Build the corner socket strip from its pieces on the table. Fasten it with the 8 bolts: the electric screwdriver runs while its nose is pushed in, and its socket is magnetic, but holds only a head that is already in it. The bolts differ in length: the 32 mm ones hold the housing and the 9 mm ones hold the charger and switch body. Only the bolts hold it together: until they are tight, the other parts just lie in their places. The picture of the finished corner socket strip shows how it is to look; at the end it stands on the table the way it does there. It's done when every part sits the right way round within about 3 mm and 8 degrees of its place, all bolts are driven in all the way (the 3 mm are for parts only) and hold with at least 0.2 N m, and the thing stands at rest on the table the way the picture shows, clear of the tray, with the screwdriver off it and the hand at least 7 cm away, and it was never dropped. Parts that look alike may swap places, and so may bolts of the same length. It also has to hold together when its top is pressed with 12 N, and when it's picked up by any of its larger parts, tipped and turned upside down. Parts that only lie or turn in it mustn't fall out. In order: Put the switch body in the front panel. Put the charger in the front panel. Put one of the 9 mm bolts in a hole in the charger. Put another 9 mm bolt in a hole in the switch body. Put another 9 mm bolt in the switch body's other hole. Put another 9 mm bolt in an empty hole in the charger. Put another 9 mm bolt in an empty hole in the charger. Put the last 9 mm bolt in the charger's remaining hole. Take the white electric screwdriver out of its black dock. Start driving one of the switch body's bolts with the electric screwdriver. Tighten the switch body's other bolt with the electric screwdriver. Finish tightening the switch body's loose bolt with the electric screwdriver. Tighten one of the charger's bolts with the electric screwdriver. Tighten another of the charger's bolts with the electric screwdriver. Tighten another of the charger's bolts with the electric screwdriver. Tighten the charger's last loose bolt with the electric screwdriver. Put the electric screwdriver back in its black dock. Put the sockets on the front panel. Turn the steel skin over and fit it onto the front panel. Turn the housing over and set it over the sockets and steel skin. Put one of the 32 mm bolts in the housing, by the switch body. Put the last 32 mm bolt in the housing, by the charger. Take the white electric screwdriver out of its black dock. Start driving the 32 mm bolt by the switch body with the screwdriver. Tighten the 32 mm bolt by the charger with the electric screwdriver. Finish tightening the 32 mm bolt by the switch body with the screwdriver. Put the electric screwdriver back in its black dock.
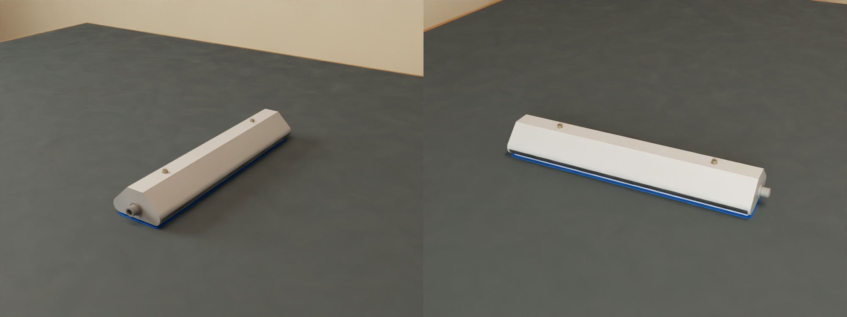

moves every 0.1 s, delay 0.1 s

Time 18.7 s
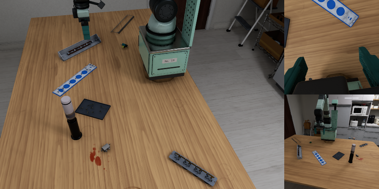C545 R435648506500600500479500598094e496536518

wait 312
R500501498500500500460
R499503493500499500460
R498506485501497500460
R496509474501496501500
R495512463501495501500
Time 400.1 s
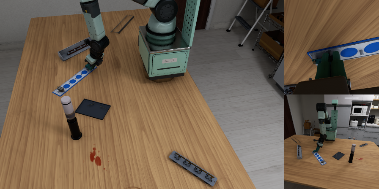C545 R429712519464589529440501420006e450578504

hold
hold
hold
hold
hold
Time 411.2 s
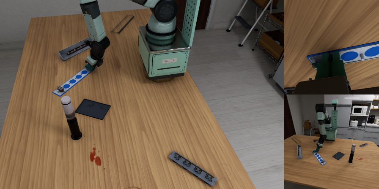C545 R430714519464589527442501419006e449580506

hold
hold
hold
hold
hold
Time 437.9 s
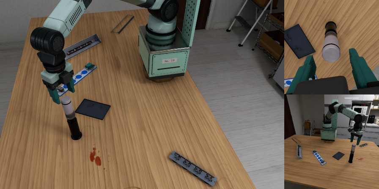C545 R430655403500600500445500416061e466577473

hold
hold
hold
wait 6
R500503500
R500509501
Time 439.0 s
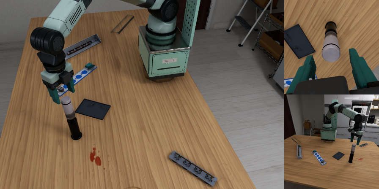C545 R430655403500600500445500416061e466577473

R499515502
R499518502
R500519501
R501519501e494508501
R501518501
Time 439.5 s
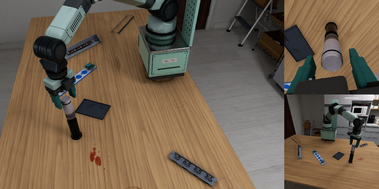C545 R430664404500600500445500416061e465579473

R500519501
R500519500
R500519500
R499517500
R500516501
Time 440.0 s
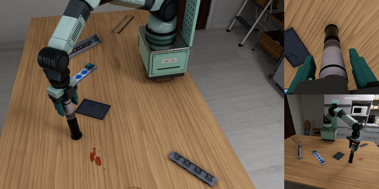C545 R430674404500600500445500416061e463584472

R500512500
R500506500
hold
R500500500500500500464
hold
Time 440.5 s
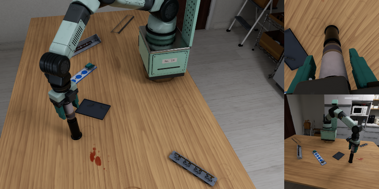C545 R430678404500600500445500416061e462586472

hold
hold
hold
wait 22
R501498501
R500491501
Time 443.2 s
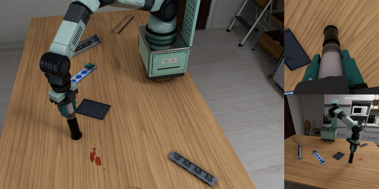C545 R429678404499600500445499416037e462586472

R500481501
R500469501
R501461502
R502457502
R502455502500501500500
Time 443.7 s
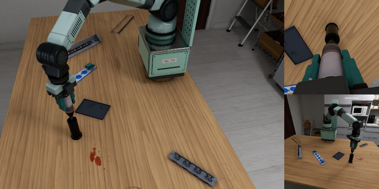C545 R430667405500600500445500416037e464581474

R495458510500504500500
R486466520500509500500
R477483531501514499500
R474500535501517499500
R475507539500518500500
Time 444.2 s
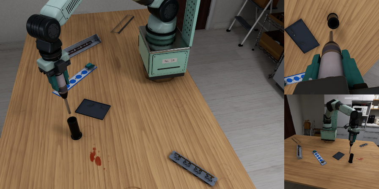C545 R425649413500600500435500424036e465571481

R477507542500519501500
R478508544500519500500
R478510545500519500500
R480510543500518500500
R483511542500518500500
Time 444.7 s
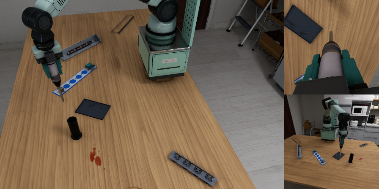C545 R412654435500600500413500451036e462566494

R484514543500518500500
R486516545501519500500
R487517545501519500500
R489516542500517500500
R490514539500515500500
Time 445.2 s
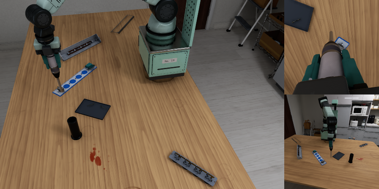C545 R405662459500600500401500483036e460564504

R492511533500513500500
R493507524500510500500
R495505517500507500500
R498502507
hold
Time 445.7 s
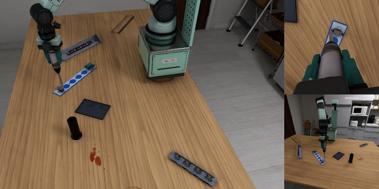C545 R401668474500600500400500505036e458564511

hold
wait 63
R500499500
R499504500
R497514499500500499500
R497518498
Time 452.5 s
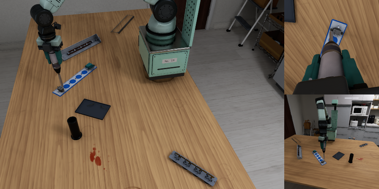C545 R400670475500600500400500505036e458565511

R499511499
hold
hold
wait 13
R499499499
R498499499501500499500
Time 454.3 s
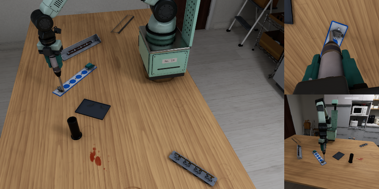C545 R400675475501600500400501505036e455568510

R499499499
hold
hold
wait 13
R500499499
R501499499501500501500
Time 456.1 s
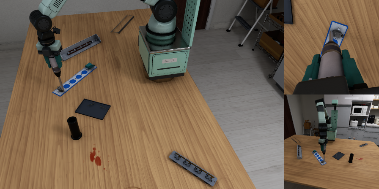C545 R399675474502600501400502505036e455569509

R501499499
hold
hold
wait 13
R500500500
R500501500
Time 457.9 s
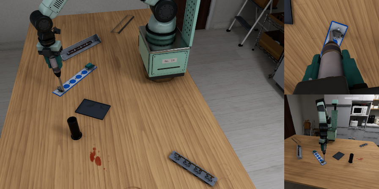C545 R399675474501600502400501505036e455569508

R500501500
R502500501500500501500
R502500502
hold
hold
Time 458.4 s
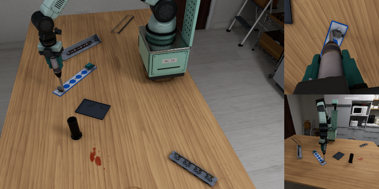C545 R400676474500600502400500505036e455568508

R500498500
R500500500
R501502500
R501504500
R500505500
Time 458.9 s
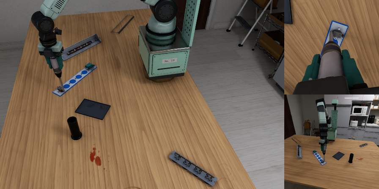C545 R400676474500600502400500505036e455568508

hold
R500504500
hold
hold
hold
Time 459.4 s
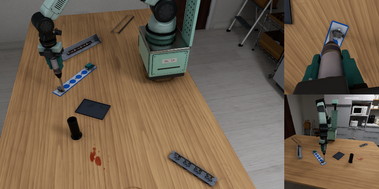C545 R400677474500600502400500505036e455569508

hold
hold
hold
hold
hold
